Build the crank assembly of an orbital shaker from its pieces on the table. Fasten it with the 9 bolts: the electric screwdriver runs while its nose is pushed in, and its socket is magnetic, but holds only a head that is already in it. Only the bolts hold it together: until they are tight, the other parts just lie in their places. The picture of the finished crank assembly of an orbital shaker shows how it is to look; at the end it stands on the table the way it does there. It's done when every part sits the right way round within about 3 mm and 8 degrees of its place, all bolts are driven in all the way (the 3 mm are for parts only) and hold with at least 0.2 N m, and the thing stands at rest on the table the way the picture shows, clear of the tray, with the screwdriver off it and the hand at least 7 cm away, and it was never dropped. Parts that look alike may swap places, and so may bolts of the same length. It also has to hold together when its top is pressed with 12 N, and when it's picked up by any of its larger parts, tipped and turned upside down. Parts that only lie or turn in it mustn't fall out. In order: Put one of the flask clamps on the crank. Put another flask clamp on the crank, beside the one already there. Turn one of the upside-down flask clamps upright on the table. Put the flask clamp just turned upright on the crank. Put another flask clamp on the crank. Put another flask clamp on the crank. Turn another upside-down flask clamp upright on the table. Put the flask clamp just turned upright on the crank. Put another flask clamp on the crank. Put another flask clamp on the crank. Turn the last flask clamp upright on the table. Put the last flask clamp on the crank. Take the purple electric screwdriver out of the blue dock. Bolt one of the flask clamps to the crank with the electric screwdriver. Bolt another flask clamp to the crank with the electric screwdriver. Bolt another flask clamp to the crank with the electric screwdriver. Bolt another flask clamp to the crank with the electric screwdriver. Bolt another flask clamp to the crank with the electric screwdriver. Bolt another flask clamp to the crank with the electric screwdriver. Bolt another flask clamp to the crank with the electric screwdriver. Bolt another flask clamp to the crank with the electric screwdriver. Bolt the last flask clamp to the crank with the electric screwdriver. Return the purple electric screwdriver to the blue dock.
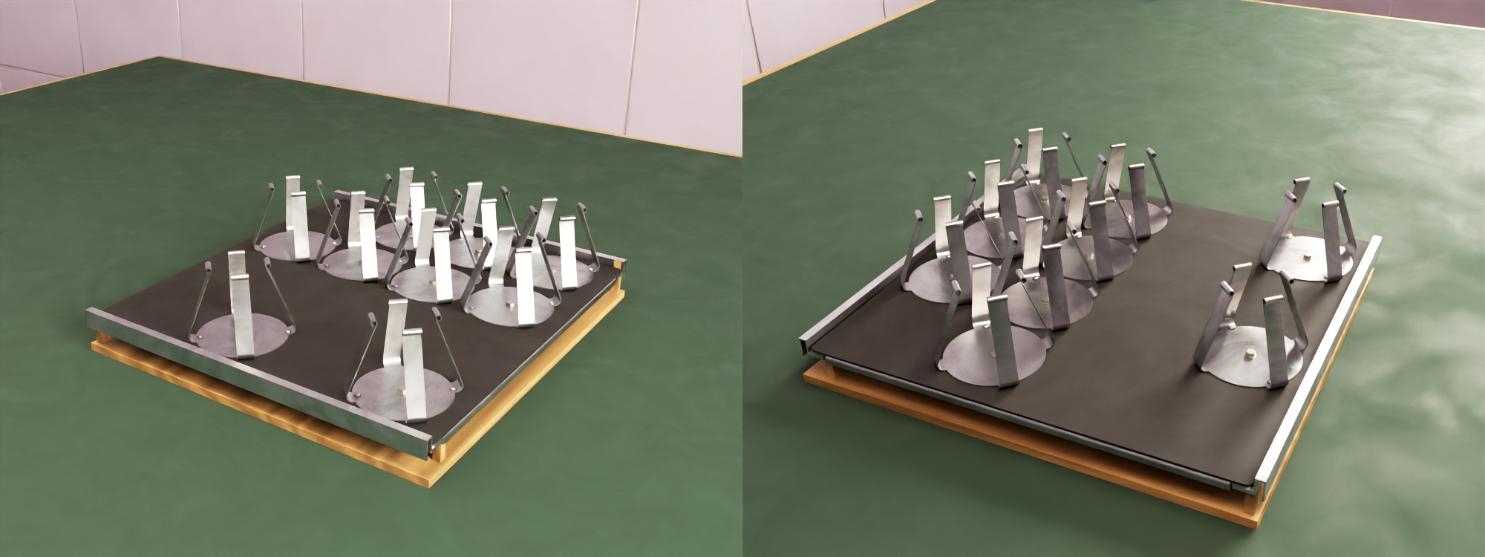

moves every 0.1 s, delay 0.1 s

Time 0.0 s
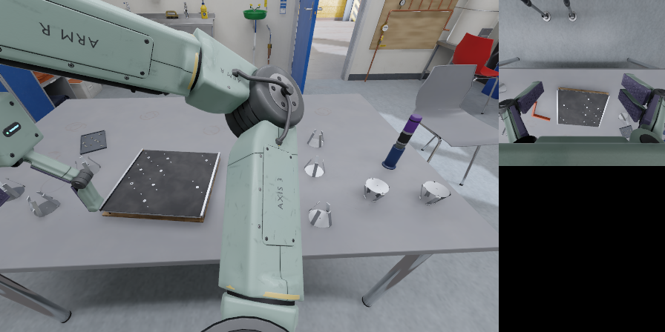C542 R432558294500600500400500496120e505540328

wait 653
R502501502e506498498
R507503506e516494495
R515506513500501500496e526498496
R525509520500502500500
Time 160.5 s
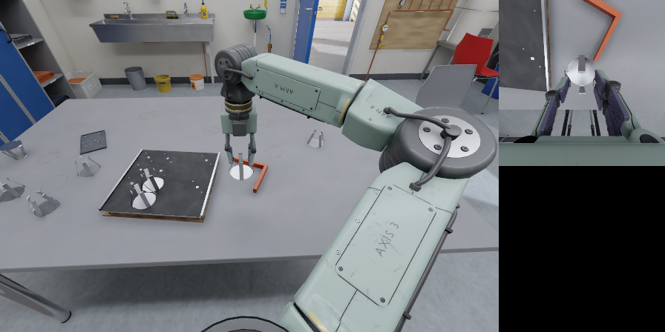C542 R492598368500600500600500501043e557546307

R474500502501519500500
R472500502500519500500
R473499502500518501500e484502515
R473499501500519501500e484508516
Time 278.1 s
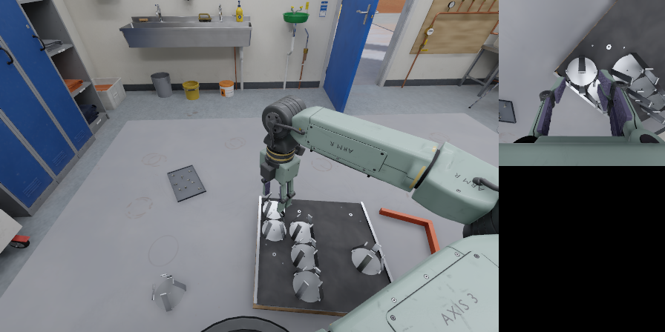C542 R517616347500600499564499423056e578555281

R500468500
R500468500
R500477500
R500487500
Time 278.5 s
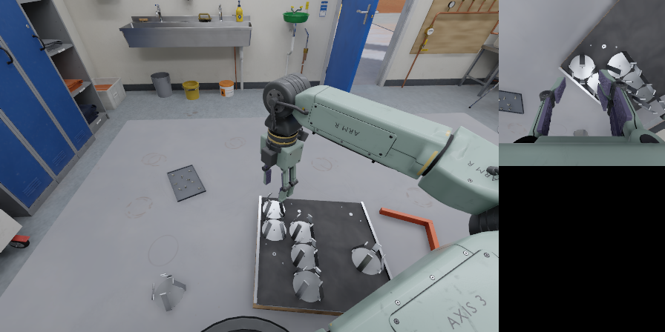C542 R518604348500600499564499424056e577550280

hold
hold
hold
hold
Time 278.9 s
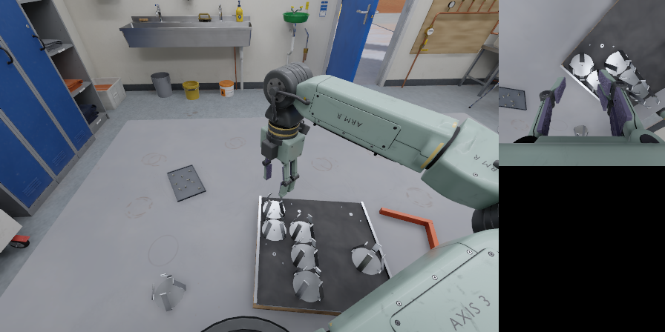C542 R518600348500600499564499423056e576548280

hold
B500499500
B500495500
B500491500
B500487500
B500484500
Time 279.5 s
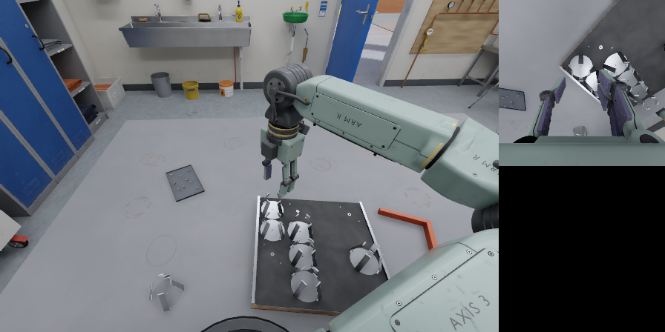C542 R517601348500600499564499423056e576548280

B500480500
B500477500
B500473500
B500470500
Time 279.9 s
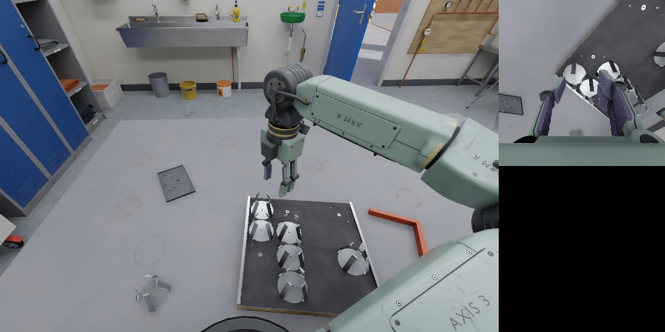C542 R518601348500600499564499423056e576548280

B500467500
B500465500
B500462500
B500460500
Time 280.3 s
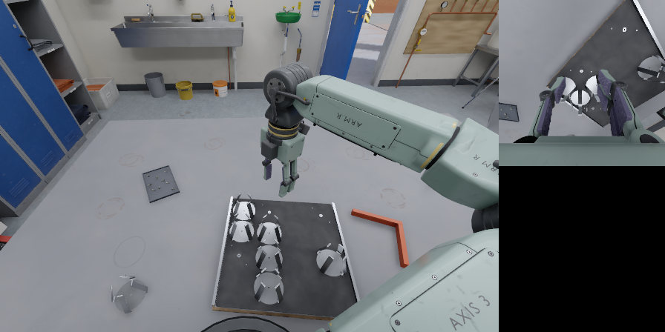C542 R518601348500600499564499423056e577548280

B500459500
B500458500
B500457500
B500456500
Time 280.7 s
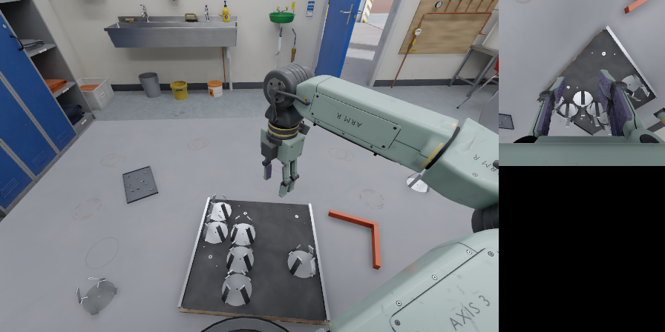C542 R517601348500600499564499423056e576548280

B500455501
B500454500
B500455500
B500456500
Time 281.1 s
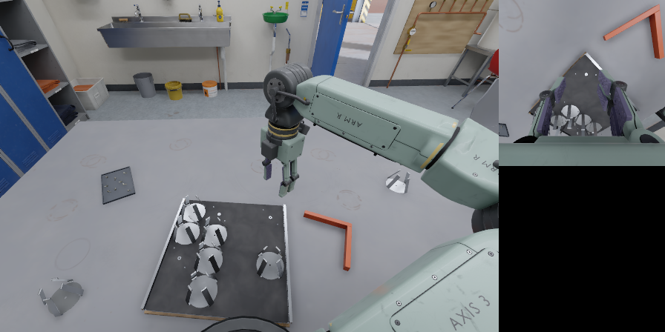C542 R518601348500600499564499423056e576548280

B500456500
B500459500
B500460500
B500462500
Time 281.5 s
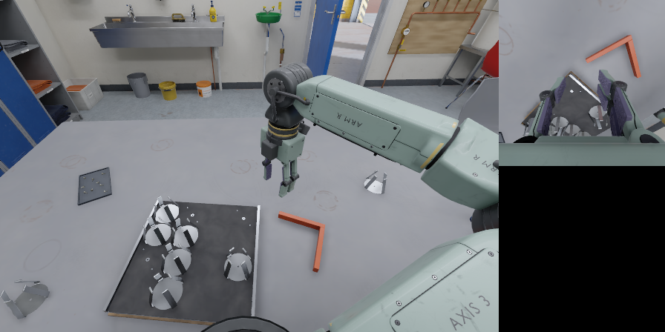C542 R517601348500600499564499423056e576548280

B500464500
B500466500
B500470500
B500472500
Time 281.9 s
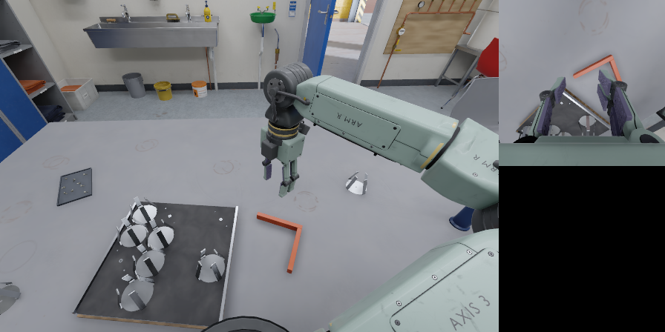C542 R517601348500600499564499423056e576548280

B500475500
B500479500
B500483501
B500487501
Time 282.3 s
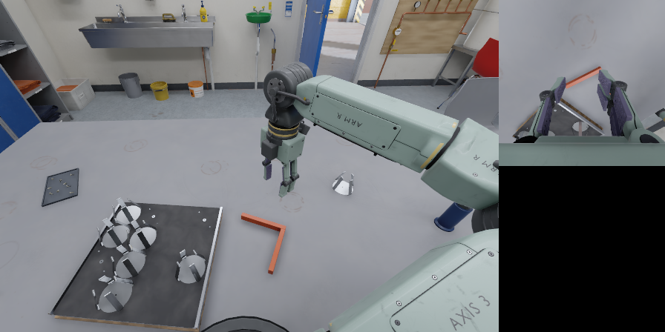C542 R517601348500600499564499423056e576548280

B500491500
B500494499
hold
hold
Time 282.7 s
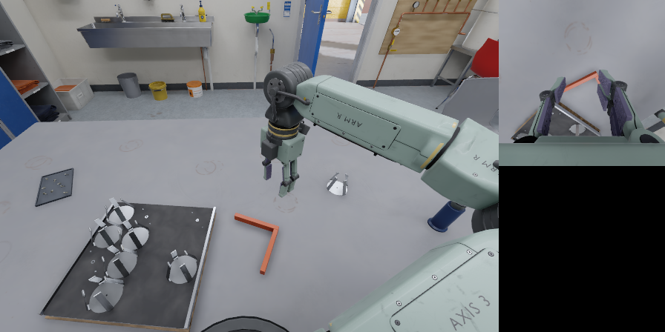C542 R517601348500600499564499423056e576548280

hold
hold
hold
hold
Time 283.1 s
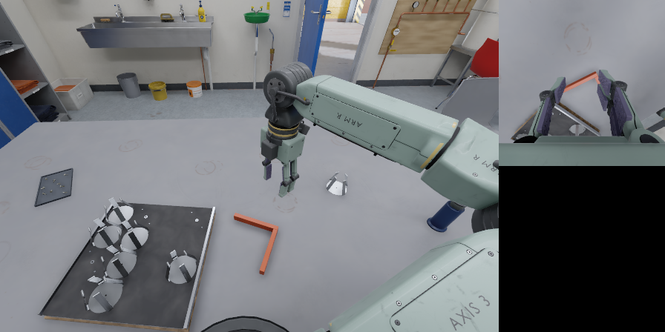C542 R517601348500600499564499423056e576548280

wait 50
R495500498500499500500
R489500496500498500500
R476500492500496500500
R464501489500493500504
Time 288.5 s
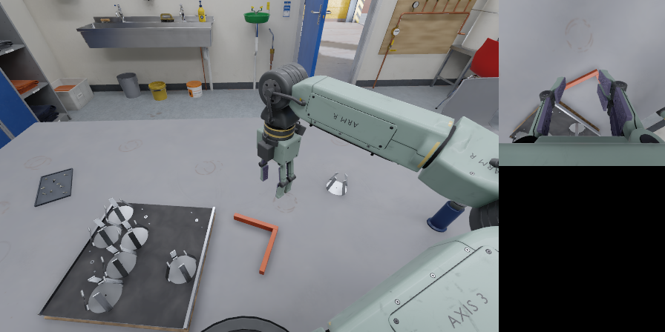C542 R514601346500600499566499425056e576548281

R455501486500491500500
R451501485500491500500
R449501483500491500497e483508533
R449501482500490501500e481513537
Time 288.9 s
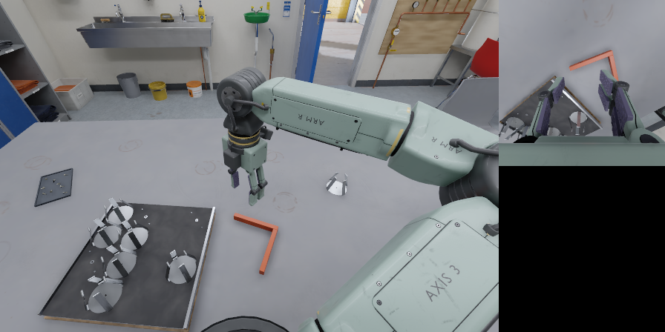C542 R494601340501600499575499434060e570545289

R450503482500490501500
R450502481500490500500
R449502481500491500500e467495531
R450502484500491501500e465510537
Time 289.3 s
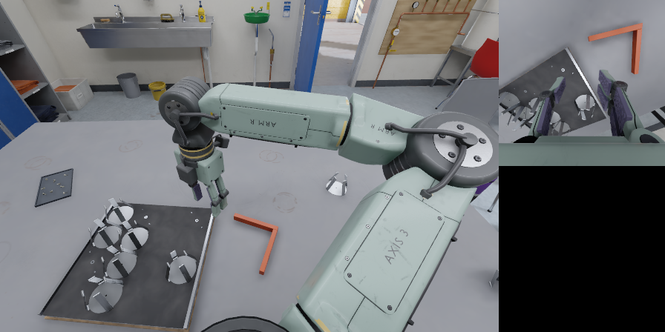C542 R473602332501600500584499446056e560546304

R449502484500490501500e461513538
R448502482499490501505
R449502482500491501500
R449503482500491501500
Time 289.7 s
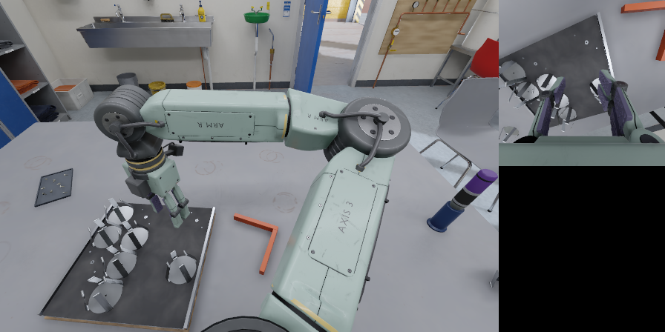C542 R450603325501600499591499458060e543548319

R449503482500490500497
R447502482500490501500e446506520
R448501482500490501500e445518520
R449502483500491501500
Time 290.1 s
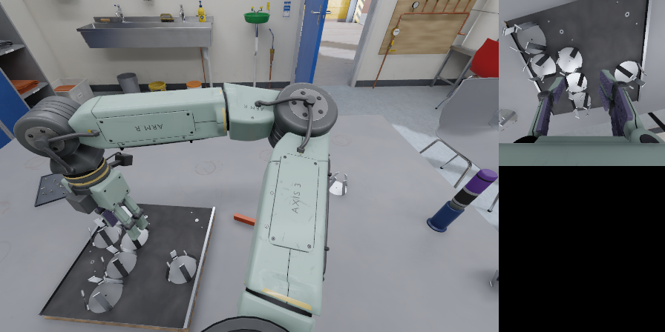C542 R428604317501600500596499472059e520546328

R450501484500491501500
R450500485501490501500e447501502
R449500485501490501500
R449501484500491501504
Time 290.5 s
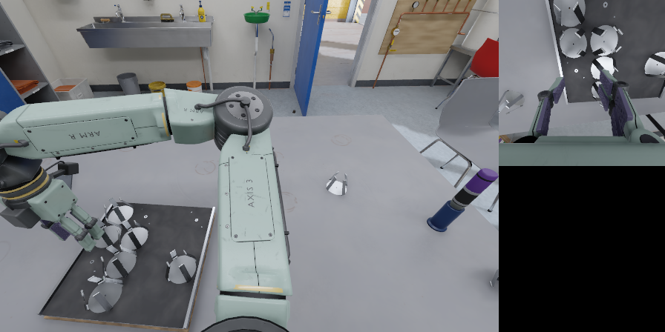C542 R406604311501600500599499486059e496549332

R450501483500491501500
R449502483500490501500
R448503483501490501500
R449502483501490501500
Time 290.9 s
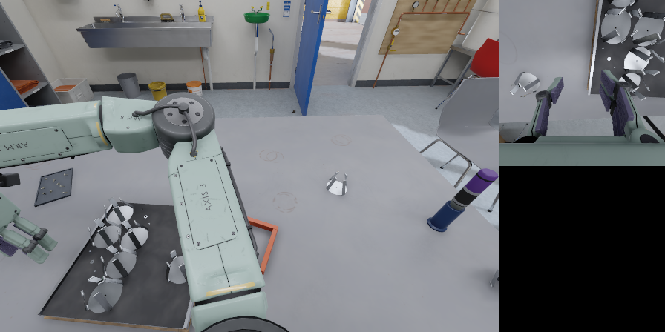C542 R384605303501600500600499500063e473550328

R449502482500490501500
R448503482500490501500
R448502483500491501503
R448501484501491501500
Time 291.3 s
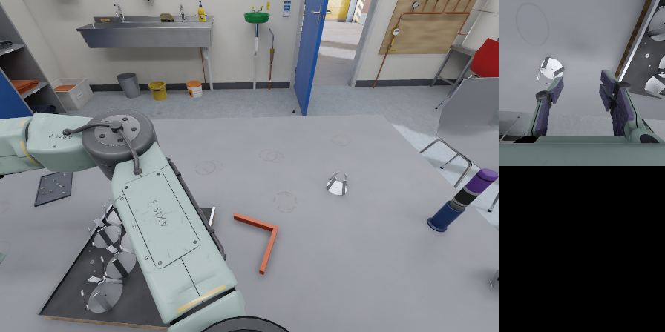C542 R362606295501600500599499515063e451553319

R457509487501492501500
R468520490501494502495
R481522496500496502500
R492518499
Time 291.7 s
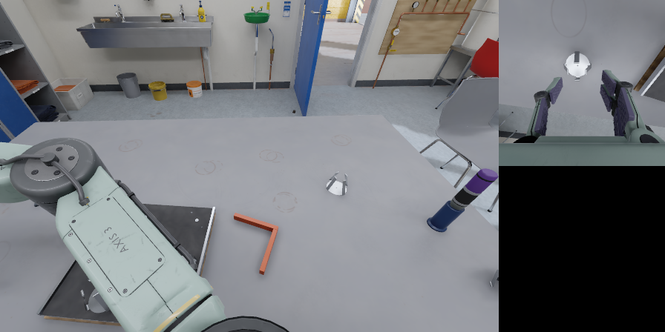C542 R345611290501600500597499525065e434557306

R498511501
hold
hold
hold
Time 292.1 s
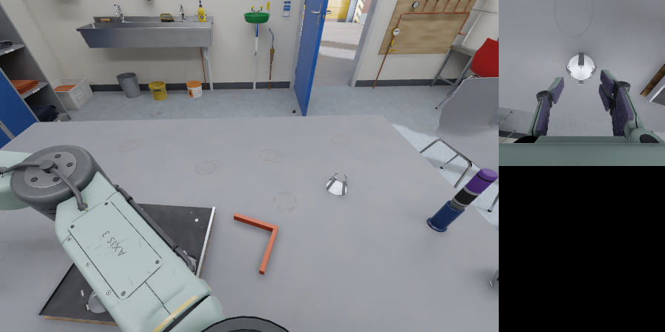C542 R344615290500600500597500526062e433560306

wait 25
R500501500
R500505500
R499509500
R498514500500501500500
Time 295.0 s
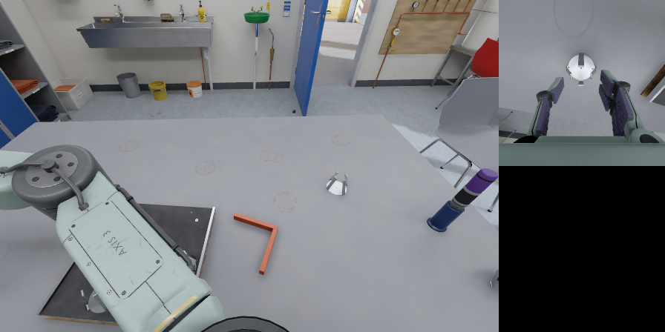C542 R344615290500600500597500526062e433560306

R498515500
R499512500
R500508500
R500505500
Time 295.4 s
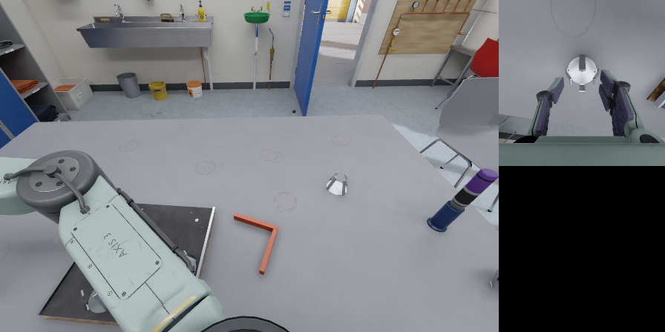C542 R344621290500600500597500525062e432563306

R500503500
hold
hold
R500500500500500500474
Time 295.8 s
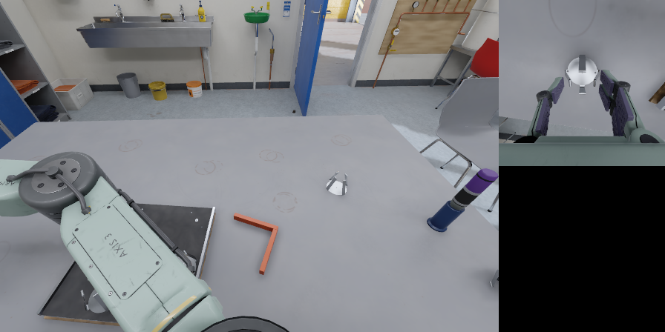C542 R344623290500600500597500525062e432564306

hold
hold
hold
hold
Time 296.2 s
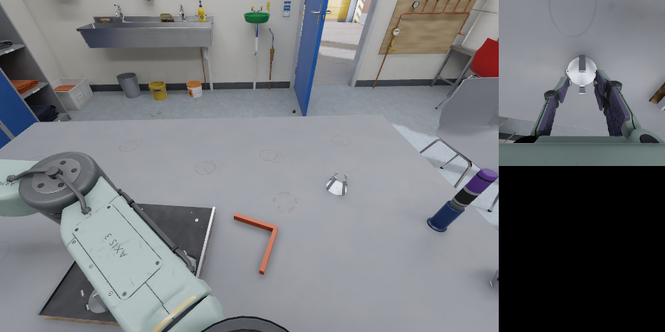C542 R344623290500600500597500525044e432564306

hold
hold
hold
R500500500500500500504
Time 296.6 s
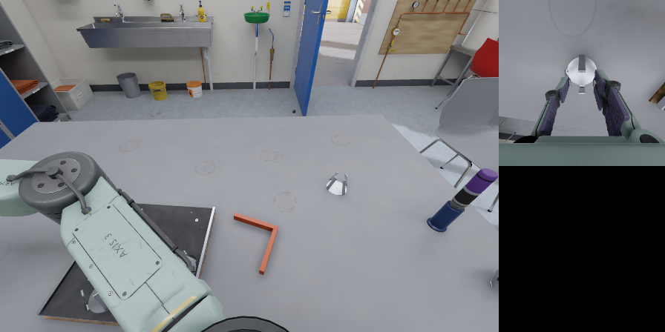C542 R344623290500600500597500525043e432564306

hold
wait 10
R500499500
R500494500
R501485500
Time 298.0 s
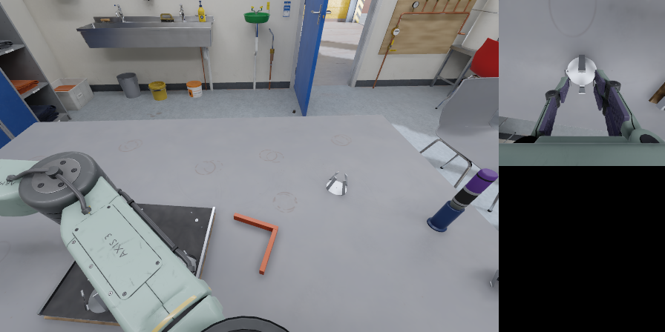C542 R344622290500600500597500525043e432564306

R501472501
R502461502
R505454502500502500500
R511455504500506500500
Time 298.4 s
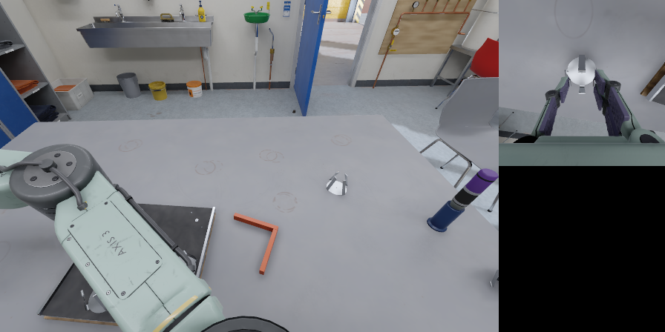C542 R344612290500600500597500525043e433558305

R521468507500512499500
R529482509500516499500e524490519
R533493511500517499500
R534498511500518499500
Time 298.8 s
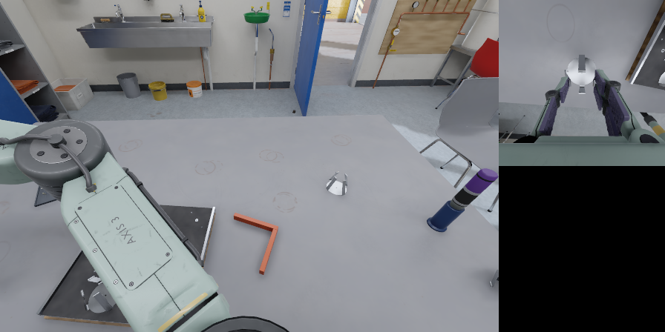C542 R352597293500600501600500509043e440551309

R534500511500518499500
R535500511499518500500
R536500511499518500500
R536500511499518499500
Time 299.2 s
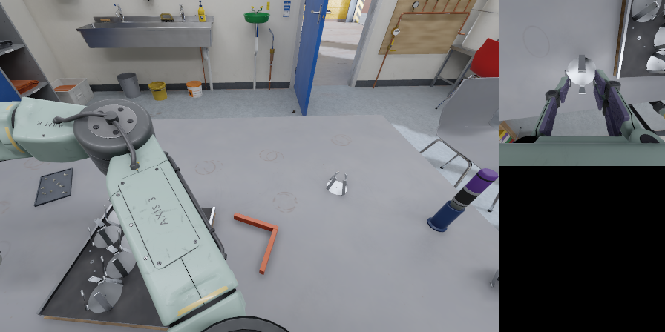C542 R367597297500600501599500483043e454547319

R535500511500518499500
R534501511500518499500
R534501511499518499500
R534501512499518499500
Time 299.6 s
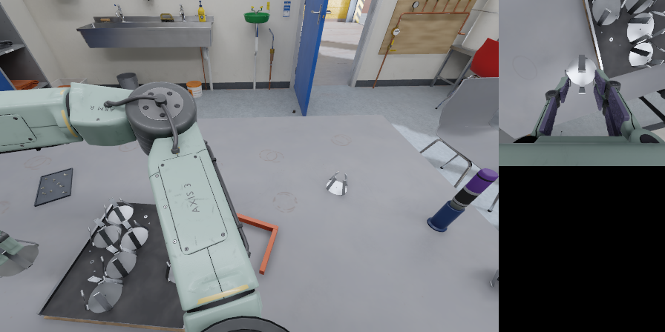C542 R382597302500600501590500457043e469544325

R534501511500518500500e535497508
R534501511500518500500e533506510
R530500510500516499500e528512510
R526501509500514499500
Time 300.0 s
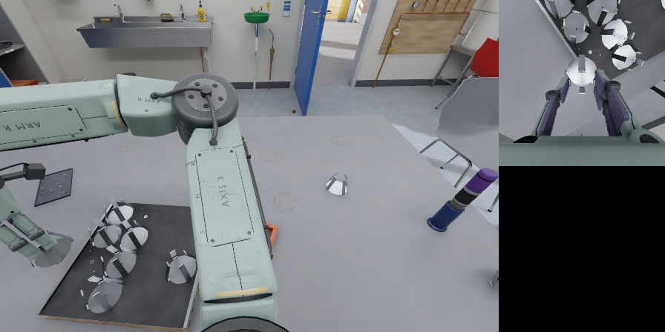C542 R397597307500600501576501435043e484543328

R518503506500510499500
R510504503499505499500
R504504501
R501502501500501500500
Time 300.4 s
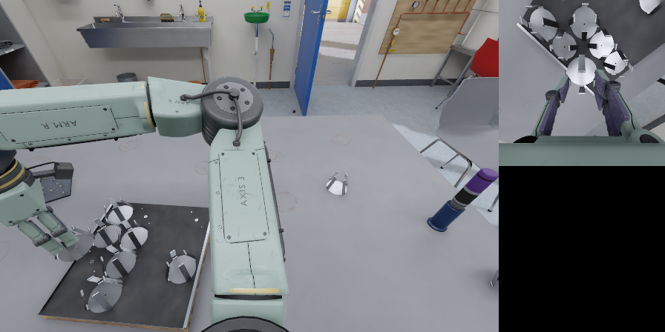C542 R405598309501600500565500424043e492545330

hold
hold
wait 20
R500501500
R499506500
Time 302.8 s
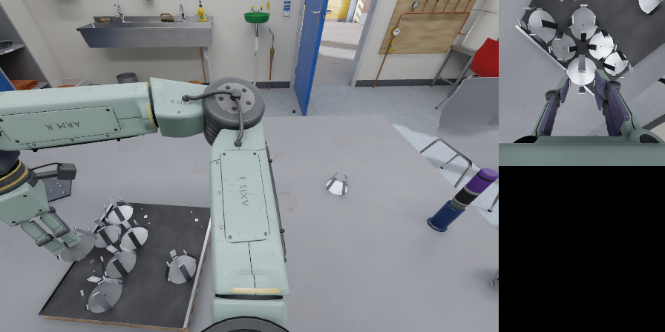C542 R405598309501600500564500423043e493545330

R497513499
R498523499500500501500
R500529499
R501526500
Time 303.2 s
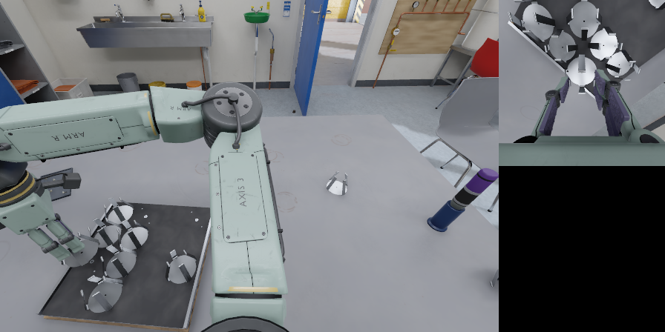C542 R405606309500600500564500424043e492547331

R501519500
R500509500e500508503
R500502501
hold
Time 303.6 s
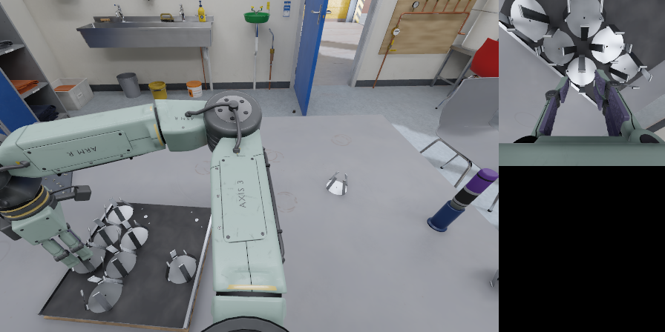C542 R405612309500600500564500423043e492551332

R500500500
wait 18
R500501500
R500504500499501499500
R500506500
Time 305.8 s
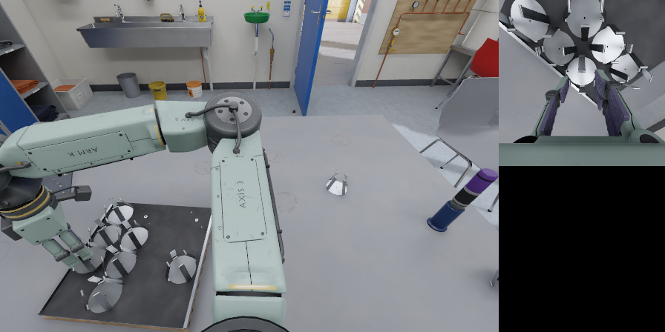C542 R405613309500600500564500423043e492552333

R500505500
R500503500
R500502500
R500502500
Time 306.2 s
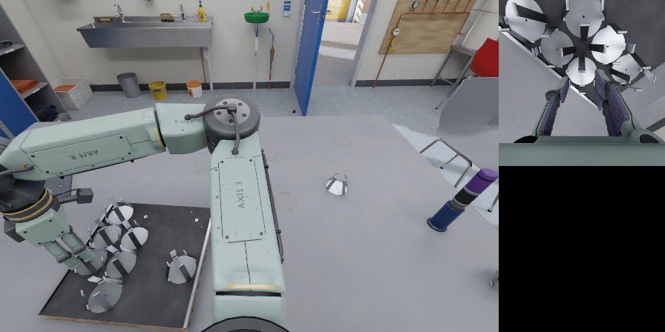C542 R405615309501600499564499423043e492553333

R500502500
R500502500
hold
hold
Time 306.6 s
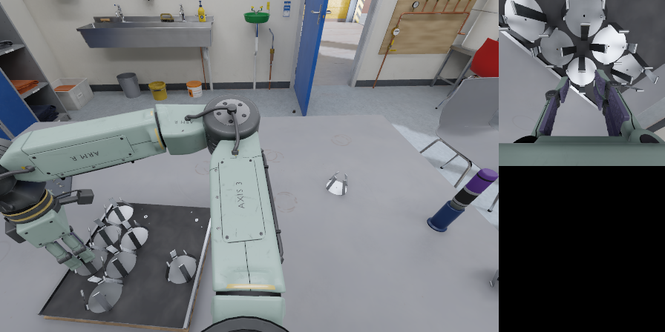C542 R405615309500600499564499423043e492553333

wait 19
R500501500500500500514
R500500500500500500513
hold
hold
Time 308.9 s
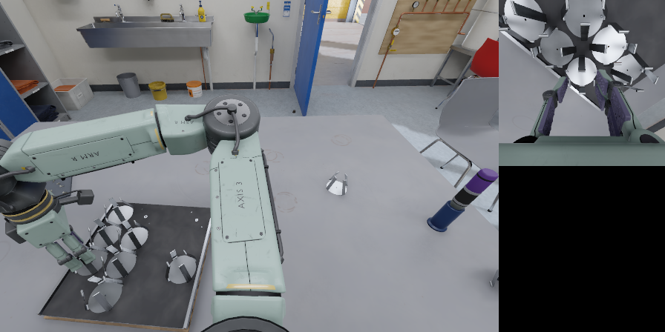C542 R405615309500600500564500423054e492553333

hold
hold
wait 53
R500495500
R500487500
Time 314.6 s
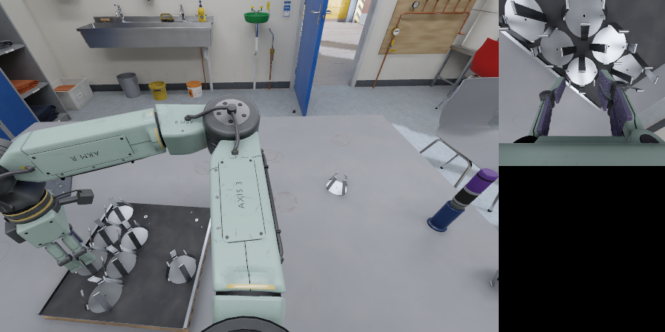C542 R405615309500600499564499423056e492553333

R505477502500499500500
R513470505500497500500
R527477511500495500500
R540490516500492500504
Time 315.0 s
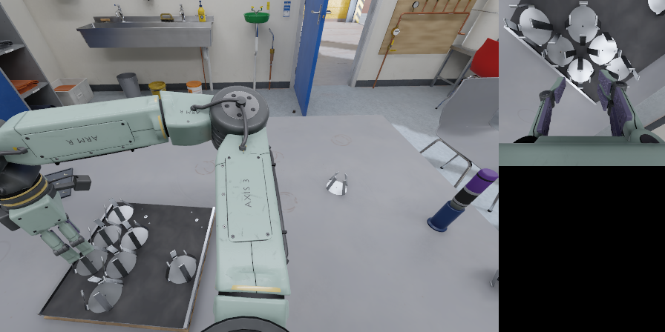C542 R408605311500600500566500425056e495549332

R548498519500490500500e550510500
R551500520500490499500
R551500520500490499497
R550499520500490499500
